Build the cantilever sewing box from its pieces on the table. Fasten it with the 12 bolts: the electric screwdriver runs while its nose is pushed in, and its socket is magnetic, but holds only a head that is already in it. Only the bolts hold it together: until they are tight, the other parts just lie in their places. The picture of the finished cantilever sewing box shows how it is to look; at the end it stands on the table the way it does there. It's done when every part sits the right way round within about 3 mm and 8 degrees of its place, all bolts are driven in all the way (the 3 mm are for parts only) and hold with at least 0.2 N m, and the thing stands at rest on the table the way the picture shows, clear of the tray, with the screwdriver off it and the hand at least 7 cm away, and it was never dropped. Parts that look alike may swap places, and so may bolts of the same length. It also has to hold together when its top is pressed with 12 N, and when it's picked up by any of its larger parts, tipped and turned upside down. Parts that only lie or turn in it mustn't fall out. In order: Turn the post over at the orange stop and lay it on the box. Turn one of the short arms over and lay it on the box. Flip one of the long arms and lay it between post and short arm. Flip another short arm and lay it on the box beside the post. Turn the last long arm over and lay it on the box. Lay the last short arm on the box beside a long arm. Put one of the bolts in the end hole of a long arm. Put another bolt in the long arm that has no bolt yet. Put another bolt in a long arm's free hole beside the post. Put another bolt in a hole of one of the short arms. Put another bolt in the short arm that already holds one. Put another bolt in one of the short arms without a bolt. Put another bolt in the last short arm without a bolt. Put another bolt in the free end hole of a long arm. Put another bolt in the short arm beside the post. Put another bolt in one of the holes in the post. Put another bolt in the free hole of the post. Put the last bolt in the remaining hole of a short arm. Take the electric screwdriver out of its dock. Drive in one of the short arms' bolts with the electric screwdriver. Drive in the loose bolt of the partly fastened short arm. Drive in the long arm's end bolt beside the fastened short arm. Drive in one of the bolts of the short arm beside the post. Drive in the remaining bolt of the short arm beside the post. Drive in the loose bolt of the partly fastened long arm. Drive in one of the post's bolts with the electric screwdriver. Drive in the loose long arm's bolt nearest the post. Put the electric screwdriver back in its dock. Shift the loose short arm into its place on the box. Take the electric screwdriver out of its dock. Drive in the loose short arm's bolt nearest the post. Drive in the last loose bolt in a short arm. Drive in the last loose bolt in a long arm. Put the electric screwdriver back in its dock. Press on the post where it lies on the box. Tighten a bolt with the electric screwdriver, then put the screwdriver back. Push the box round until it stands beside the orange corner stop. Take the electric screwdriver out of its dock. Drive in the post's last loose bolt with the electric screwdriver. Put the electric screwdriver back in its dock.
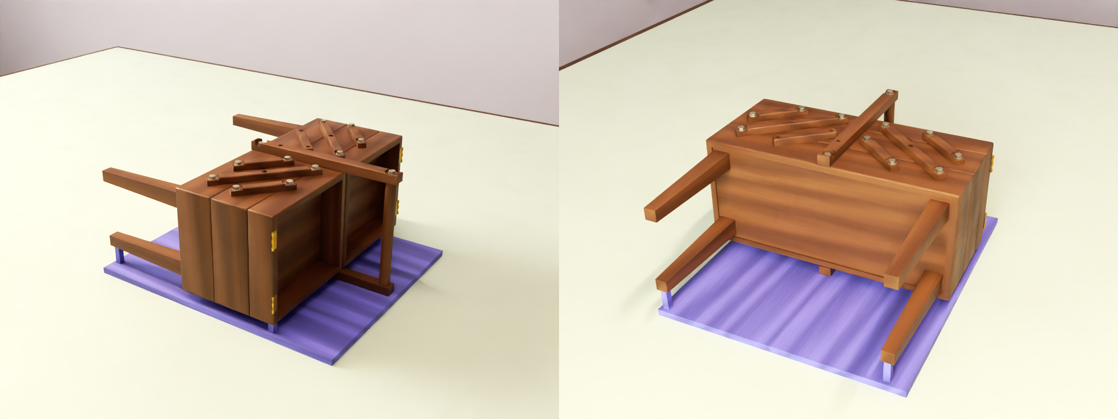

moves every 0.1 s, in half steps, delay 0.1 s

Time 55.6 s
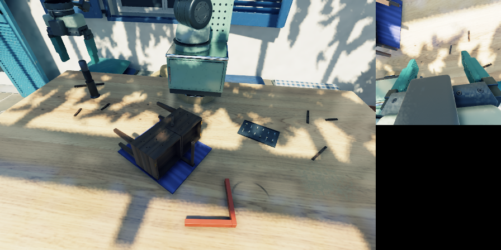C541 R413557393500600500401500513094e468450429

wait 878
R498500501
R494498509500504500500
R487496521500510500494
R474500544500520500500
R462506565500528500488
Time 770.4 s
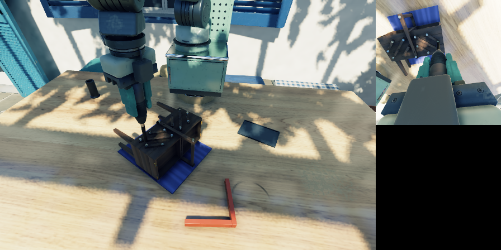C541 R473563334499600500440499420032e483459401

R500508500
R500506500
hold
R500502500
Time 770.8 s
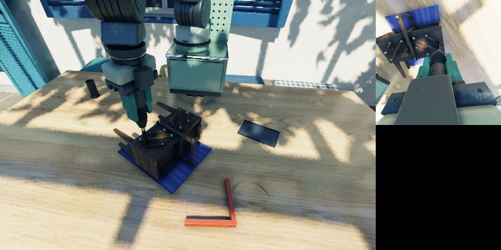C541 R473566334499600500440499420032e483460400

hold
hold
hold
hold
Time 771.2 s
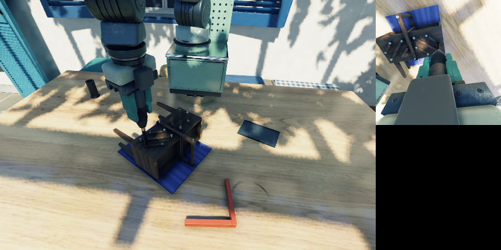C541 R473566334499600500440500420032e483460400

hold
hold
hold
hold
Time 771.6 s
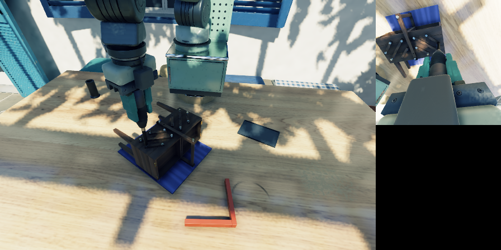C541 R473566334499600500440500420032e483460400

hold
hold
hold
hold
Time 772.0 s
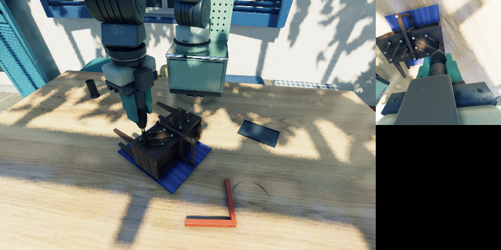C541 R473566334499600500440499420032e483460399

hold
hold
hold
hold
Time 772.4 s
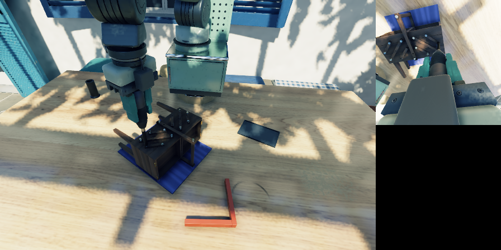C541 R473566334499600500440499420032e483460399

hold
hold
hold
R500498500499500498500
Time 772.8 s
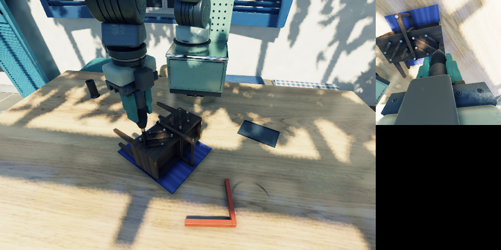C541 R473566334499600500440499420032e483460399

hold
R500502500
R502506499
R502510499
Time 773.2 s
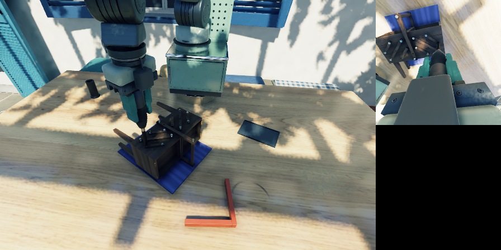C541 R473566334499600500440499420032e483460400

R502512499
hold
R500508500
hold
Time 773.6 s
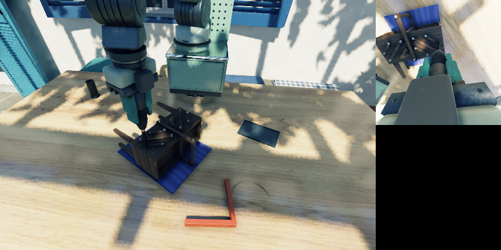C541 R473567334499600500440499420032e483460399

R501510502
hold
hold
R502508499
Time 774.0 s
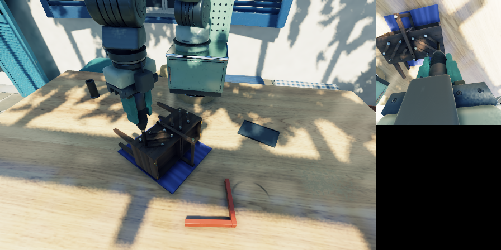C541 R473567334499600500440499420032e483460399

hold
hold
hold
hold
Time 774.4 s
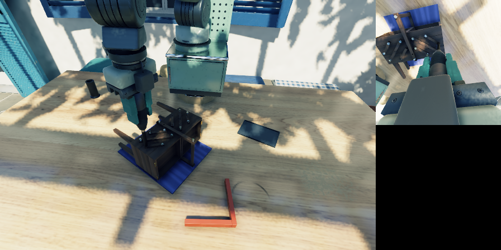C541 R473567334499600500440499420032e483460399

hold
hold
hold
hold
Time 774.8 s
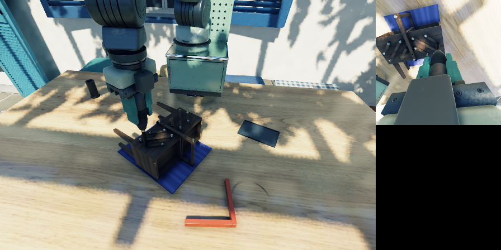C541 R473567334499600500440499420032e483460399

hold
hold
hold
R500510500
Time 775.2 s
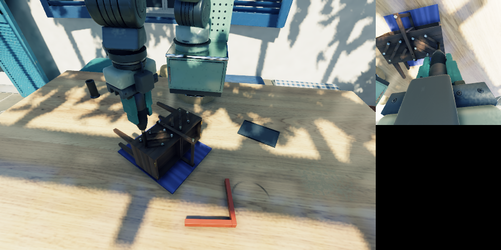C541 R473568334499600500440499420032e483460399

hold
hold
hold
R503508501
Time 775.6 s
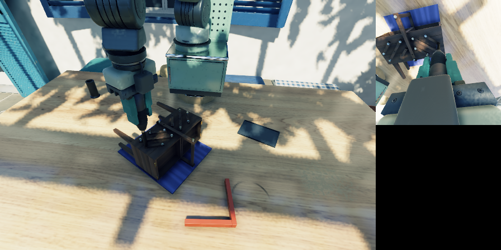C541 R473568334499600500440500420032e483461399

hold
hold
R500510500
hold
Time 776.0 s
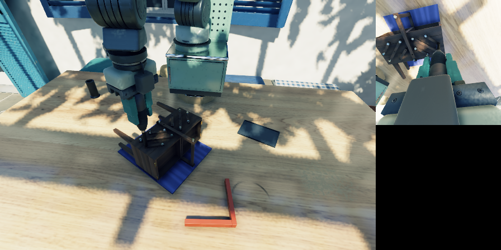C541 R473568334499600500440499420032e483461399

hold
hold
hold
hold
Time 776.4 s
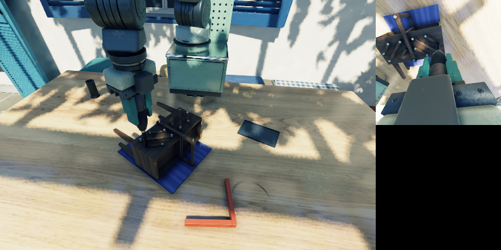C541 R473568334499600500440500420032e483461398

hold
R503510501
hold
hold
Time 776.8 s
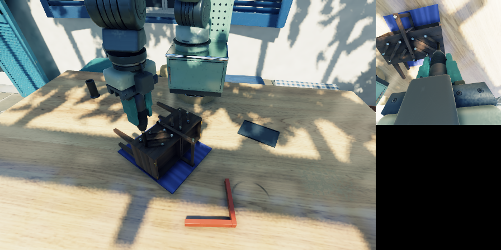C541 R473568334499600500440499420032e483461398

hold
hold
hold
hold
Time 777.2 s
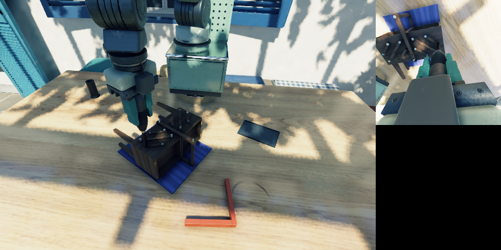C541 R473568334499600500440499420032e483461398

hold
R500510500
hold
hold
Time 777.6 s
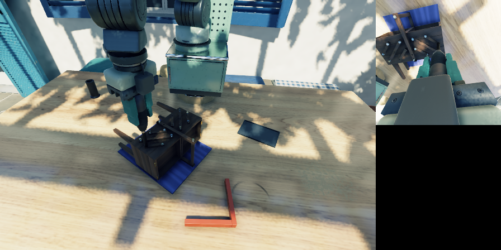C541 R473569334499600500440499420032e483461398

hold
hold
hold
hold
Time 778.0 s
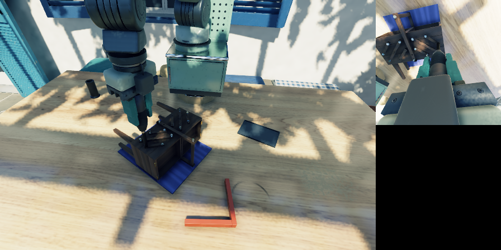C541 R473569334499600500440500420032e483461398

hold
hold
R503510501
hold
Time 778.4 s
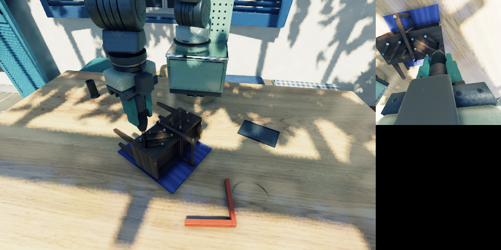C541 R473569334499600500440500420032e483461398

hold
hold
hold
hold
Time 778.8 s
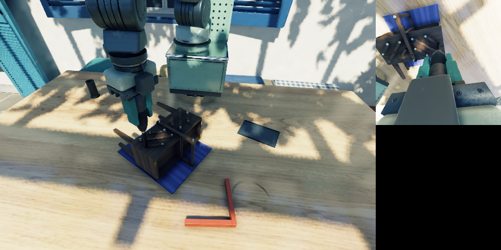C541 R473569334499600500440499420032e483461398

hold
hold
hold
hold
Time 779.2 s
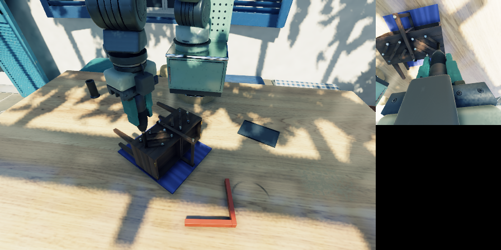C541 R473569334499600500440499420032e483461398

hold
hold
hold
hold
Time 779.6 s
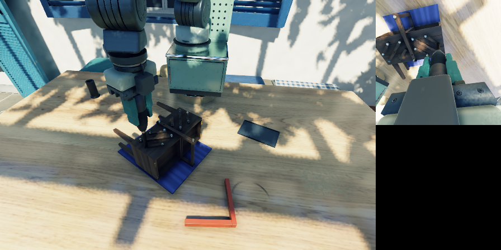C541 R473569334499600500440499420032e483461398

hold
hold
hold
hold
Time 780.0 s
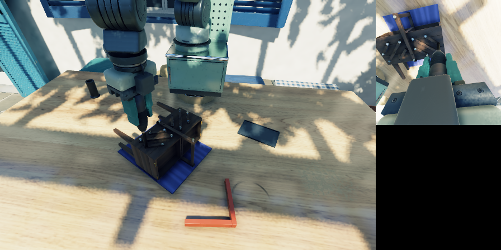C541 R473569334499600500440499420032e483461398

hold
hold
hold
hold
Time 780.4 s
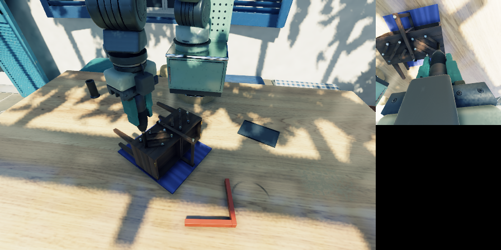C541 R473569334499600500440499420032e483461398

hold
hold
hold
hold
